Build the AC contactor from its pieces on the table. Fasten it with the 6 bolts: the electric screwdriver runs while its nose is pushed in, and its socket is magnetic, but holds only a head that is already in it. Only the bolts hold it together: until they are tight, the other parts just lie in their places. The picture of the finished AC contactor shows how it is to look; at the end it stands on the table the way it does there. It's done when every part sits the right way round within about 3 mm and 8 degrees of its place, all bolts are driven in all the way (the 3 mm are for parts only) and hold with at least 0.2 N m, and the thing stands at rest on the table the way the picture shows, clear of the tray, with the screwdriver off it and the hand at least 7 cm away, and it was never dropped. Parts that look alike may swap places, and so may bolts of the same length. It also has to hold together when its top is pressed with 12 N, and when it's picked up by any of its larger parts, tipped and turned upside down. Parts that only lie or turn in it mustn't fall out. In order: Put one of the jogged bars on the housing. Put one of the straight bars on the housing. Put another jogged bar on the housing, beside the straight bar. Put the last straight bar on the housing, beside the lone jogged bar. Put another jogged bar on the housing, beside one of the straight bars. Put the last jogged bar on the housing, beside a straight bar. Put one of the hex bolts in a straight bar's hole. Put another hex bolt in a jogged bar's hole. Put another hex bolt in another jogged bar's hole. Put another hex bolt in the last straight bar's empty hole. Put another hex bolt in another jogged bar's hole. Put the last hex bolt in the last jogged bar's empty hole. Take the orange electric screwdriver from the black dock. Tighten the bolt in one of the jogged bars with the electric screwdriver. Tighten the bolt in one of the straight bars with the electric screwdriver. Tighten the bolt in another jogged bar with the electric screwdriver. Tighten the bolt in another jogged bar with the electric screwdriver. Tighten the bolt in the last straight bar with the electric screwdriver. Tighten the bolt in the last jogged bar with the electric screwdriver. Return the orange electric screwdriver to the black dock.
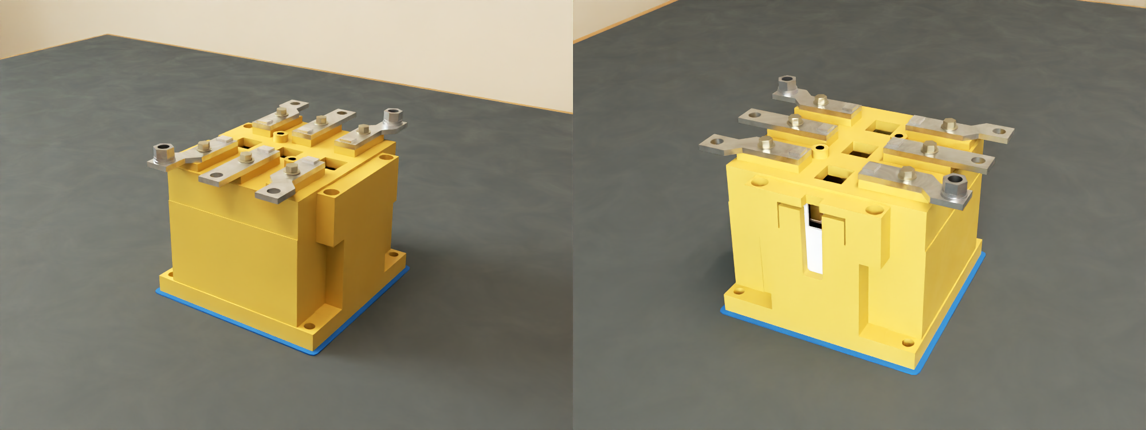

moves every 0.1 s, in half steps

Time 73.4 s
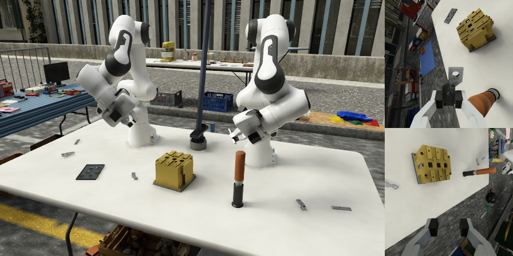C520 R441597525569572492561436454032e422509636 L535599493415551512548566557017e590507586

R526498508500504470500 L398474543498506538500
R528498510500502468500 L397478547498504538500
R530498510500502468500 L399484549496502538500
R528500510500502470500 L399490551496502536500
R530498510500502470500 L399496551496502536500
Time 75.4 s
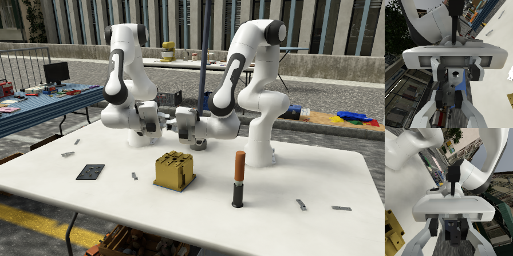C520 R477596532599500488494414450032e418512624 L474598523401498514505586550017e577509575

hold
hold
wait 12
R498498500
R498496500500498498479
R498496500
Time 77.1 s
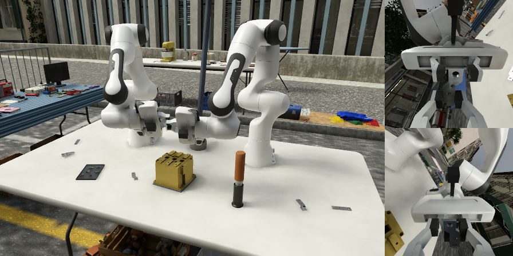C520 R477595532599500489494414450023e418512624 L474598523401498514505586550017e577509575

R498498500498500500500
hold
hold
hold
R500500500500500500490
hold
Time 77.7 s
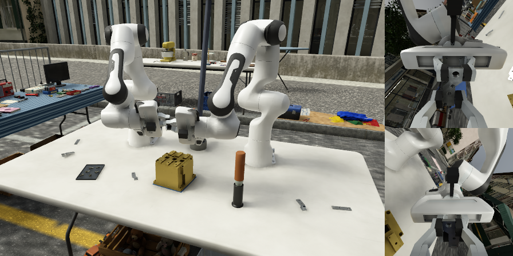C520 R477595532599500489494413450017e418512624 L474598523401498514505587550017e577509575

hold
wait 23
L502500500500500500515
L502500500500500500513
hold
hold
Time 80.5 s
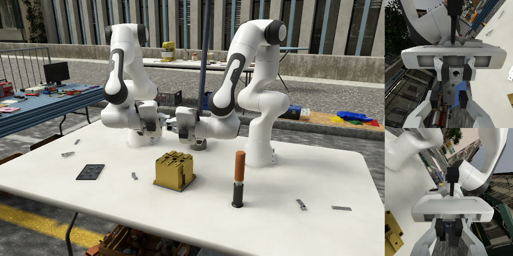C520 R477595532599500489494413450017e418512624 L474598523401498514505587550030e577509575

R494500500 L506500498
R484500502 L522502496
R472498508500500502500 L548502491
R468496518500500506500 L574502487502500496500
R472492532500500514500 L592504481506500490500
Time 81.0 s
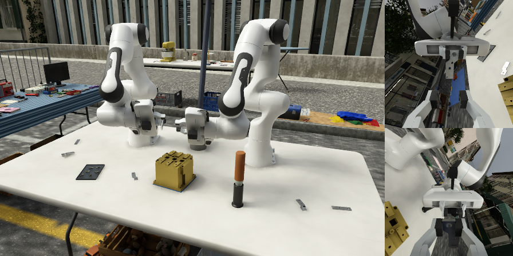C520 R471595535599503488497413450017e418511627 L486598521401499514507586551030e580508578

R479490548502500522500 L604508479508500482500
R487488556502498530500 L610512475510500478500
R493488558502498532500 L610514473510500474500
R497492556500498534500 L608518473512500472500
R501496554500498534500 L606520473512498470500
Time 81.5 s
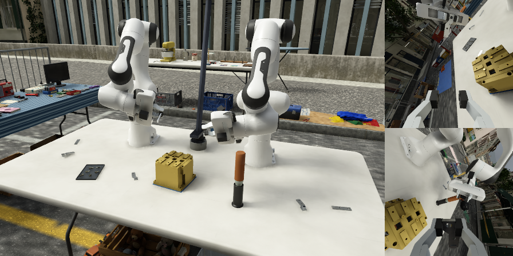C520 R468592549595529489520416450017e429508649 L514602515403519514524577559030e590508588

R503498548502498534500e551512587 L606524473512496470500
R508500542502498534500 L608524475512496470500
R510506536502498534500 L610528475512494468500
R512510532502496534500 L610530473512494466500
R512514526500496534500 L606536473512492466500
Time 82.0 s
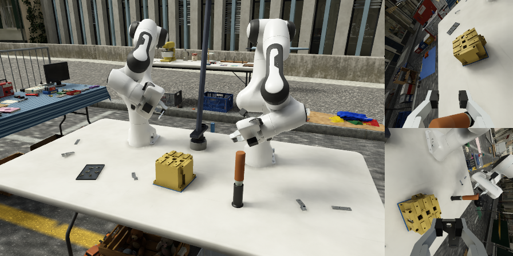C520 R470594559582557491545427449017e440512669 L542609508411544513539560569030e592508593

R514516520500498534500 L604542475512492466500
R516518518502498534500 L604546475512490466500
R516520514502498534500 L604548475510490466500
R516522510502498534500 L602550475510488466500
R516524506502498532500e526514514 L602550477510486466500
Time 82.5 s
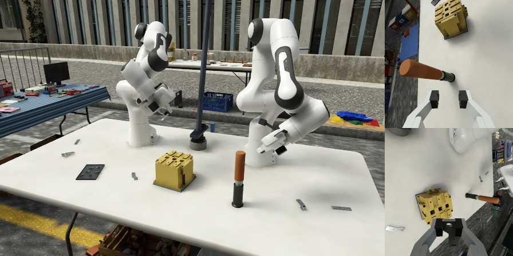C520 R474599563561579494566445449017e446516677 L569621502426566511547540579030e592508587

R514522504502496532500 L602552477510486464500
R514524502502496532500 L602552475508486464500
R512524500502498534500 L602554475506486464500
R510524500502498534500 L602552475506484464500
R510526500502496532500 L602550475506482464500
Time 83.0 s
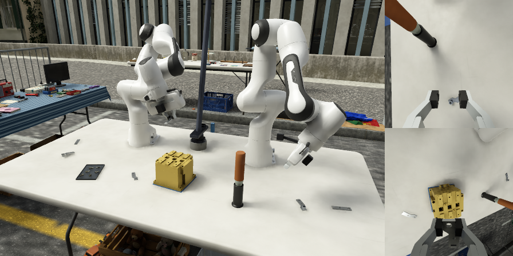C520 R477605563535594497581468450017e452518678 L596634496448585508544519587030e593508575

R508530498502496532500 L602548473504482464500
R506538498502496532500 L602548473502482466500
R504550498502496532500e530508478 L604548471502480466500
R502564496502498528500 L604548471500480464500
R502580496502498524500 L602548469500480464500
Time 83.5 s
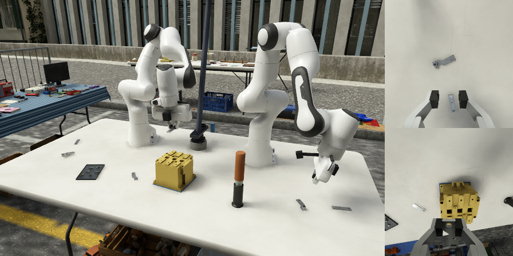C520 R478618562508600500588493452017e459520672 L622646490474597504532505595030e596512560

R500590498502498518500e525502448 L600550467498480466500
R500590500500498512500 L600556467498480466500
R500582498498500506500 L588560473496482470500
R500568500498500502500 L566562479496488476500
R500550500 L542554486496492484500e517538446
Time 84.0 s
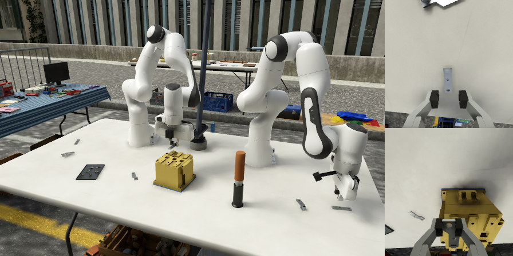C520 R479639562499600501589501454017e464520657 L644661483497600501518500598030e600521542

R500532500 L520542492
R500516500 L508524496
R500506500 L500510500500500498500
L500502500
hold
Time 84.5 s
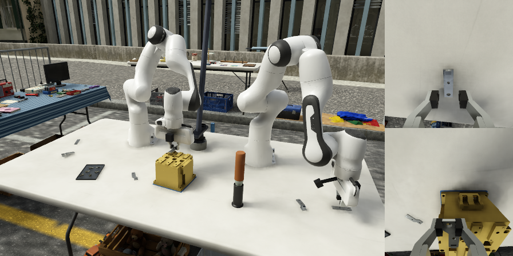C520 R479643562500600500589500453017e465521654 L646666482500600500517500599030e602525536

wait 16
R500502500
hold
R502502498
R502504500
R500504500
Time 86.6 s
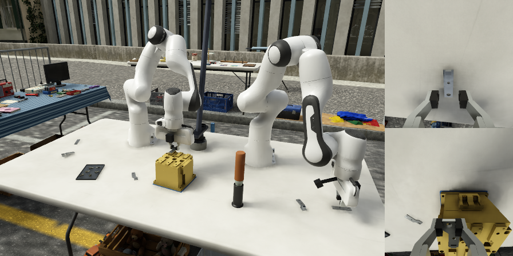C520 R479643562500600501588500453017e466521654 L646666482500600500517500599030e602525536

R498504500
R498504500
R500506500
hold
hold
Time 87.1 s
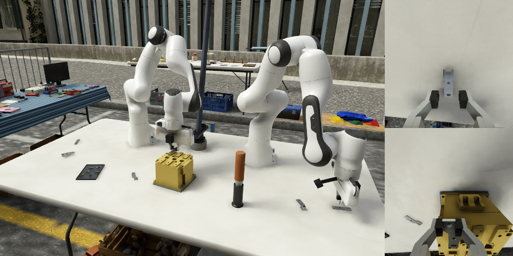C520 R479644562500600500588500453017e466521653 L646666482500600500517500599030e602525536

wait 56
R500502500500500500514 L500506500
R500502500500500500510 L500520500
L500526500500498500500
L500522500
L502512498
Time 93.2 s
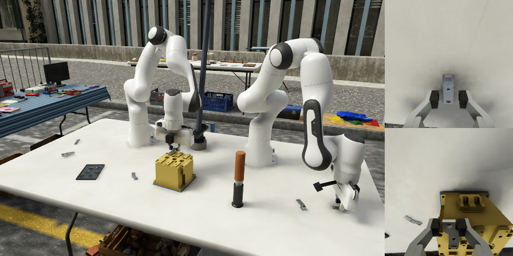C520 R479644562500600500588500453027e466521653 L646670482500600500516500599030e603528534

L500514500
L500510500
L500508502
L502504500500500500482
L500504500
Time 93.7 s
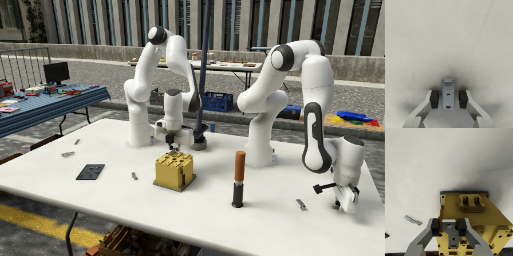C520 R479644562500600500588500453027e466521653 L646672482500600500516500599027e604529532

L500502500
hold
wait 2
L500502500500500500490
hold
hold
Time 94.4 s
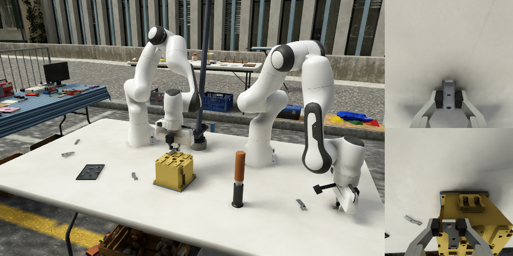C520 R479644562500600500588500453027e466521653 L646672482500600500516500599017e604529532

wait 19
R500496500 L500496500
R500482500 L498480500
R494470500 L490460496500502500500
R480460500500502500500 L472442486500508500500
R458460500502504500503 L448434473500514500500
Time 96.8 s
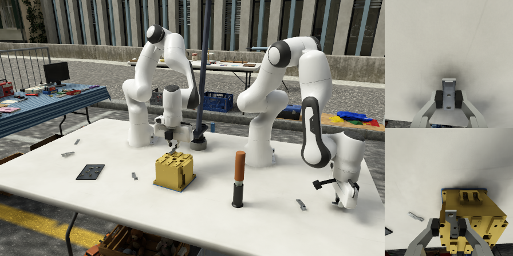C520 R477639562500600500588500453027e463520656 L643665481500600500519500598017e601525536

R434466497502506500500 L426432463500518500500
R414478495500506502500e492496516 L412436461500522500500
R404490497500508502500 L406440459500524500500
R402496497500508500500 L404442463500524500500
R400500499502508500500 L402446467500524500500
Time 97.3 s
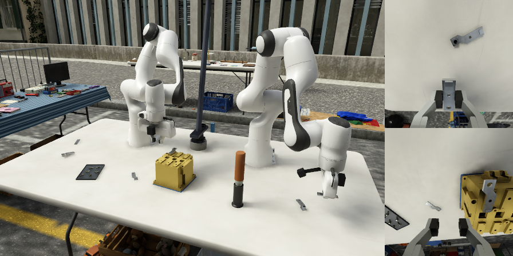C520 R456633561500600500585500448030e459518659 L621649471500600500537500593017e592516548

R400502501500508502500e496496486 L402448469500526502500
R398506503500508502500 L398452471500528502500
R400508505500506502500 L396452475500528500500
R400508509500506500500e488494474 L394454479500528500500
R402510513500506502500 L394454483500528502500
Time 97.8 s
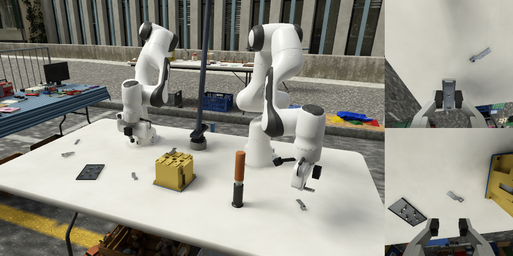C520 R429635562500600501582500443030e456516654 L594636464501600500559500581017e587513556

R402512513500508502500 L392458491500530502500
R402516515500508502500 L392458497500532500500
R404514519500508502500 L392462505500532500500
R404514521500506502500e468490464 L392464513500532502500
R404516523500506500500 L392468521502534502500
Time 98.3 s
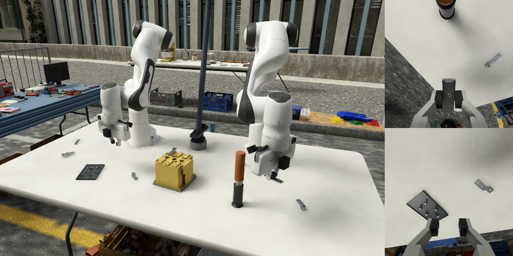C520 R404638566500600501579501439030e448513644 L566625464500600500579500561017e583511563

R404516523498508500500 L392470527502534500500
R406516525498508502500 L394474535500534500500
R408516527500506502500 L396480543500534502500
R408516531500506502500e438494471 L397484549500534502500
R408516533500506502500 L399490555500534500500
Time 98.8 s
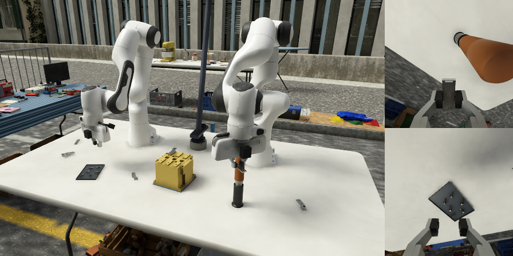C520 R379643573500600501575500434030e432510635 L538619474500600500594500533017e580509568

R410516537500508502500 L401492559500534500500
R412516541500508502500 L403498565502534500500
R414514545498508502500 L407502567502534500500
R415514549498508502500 L409508571500532500500
R417514553500508502500 L411512571500532502500
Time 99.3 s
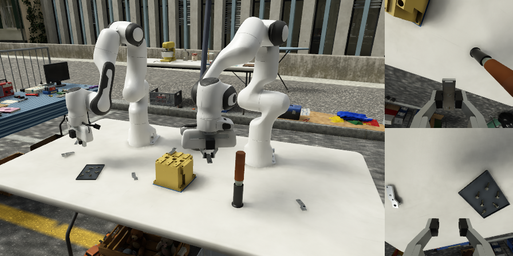C520 R356647584500600500571500430030e412509635 L513619491501600500600499503017e577509572

R419514555500506500500 L413516573502532502500
R423514561500506500500 L415520575502532500500
R425518565500508502500 L415524577500532500500
R429524567500508502500 L417528577500530502500
R435532565498508500500e425522549 L421534577500530502500
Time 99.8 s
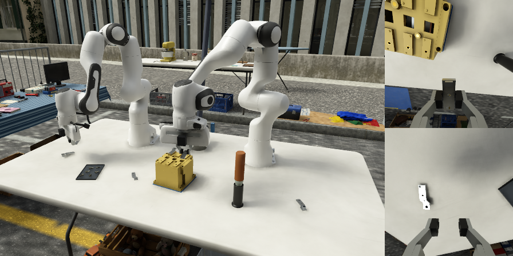C520 R336651600500600501567501426030e394512644 L491625511501600500597499474017e570511571

R445544561498508500500 L423542577500530502500
R457554552 L431550569500526500500
R476558534 L447556553502520500500
R488550516500502502500 L466554536502512502500
R496534504 L484542516500506502500
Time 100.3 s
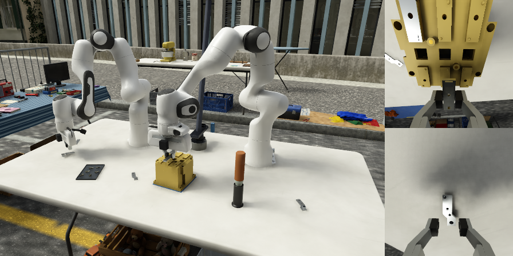C520 R327664611500600500564500423030e376521652 L475637527501600501589499454017e559515565

R500520500 L496526504
R500508500500500500500 L500510498
hold
hold
hold
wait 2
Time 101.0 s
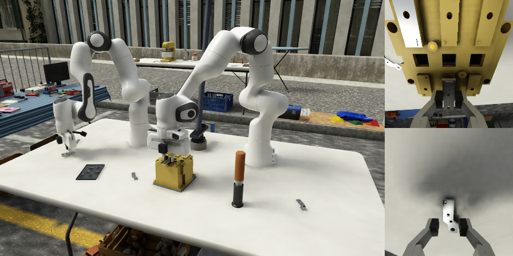C520 R327667612500600500563500423030e374522651 L474641527501600500589499454017e557516564

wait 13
L500502500
L500506500
hold
L500504500
L500504500
